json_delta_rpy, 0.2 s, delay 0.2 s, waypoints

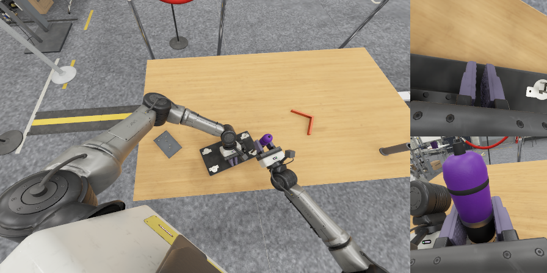R 511 -61 947, 56 83 1, 83 -56 0, 36. L 407 -11 794, -35 -53 -77, -83 55 0, 11. Base. Head 34 68. Camera 207 32 1514, 30 20 -93, 56 -83 0

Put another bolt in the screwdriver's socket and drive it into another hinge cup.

{"right": {"position": {"x": -0.8, "y": -0.6, "z": 26.0}, "rotation": {"roll": 0.4, "pitch": 0.0, "yaw": -0.2}, "grip": 0.00}, "left": {"position": {"x": -1.9, "y": -2.5, "z": -1.0}, "rotation": {"roll": -0.2, "pitch": 0.2, "yaw": 0.0}}, "head": {"pan": -0.2, "tilt": 0.0}}
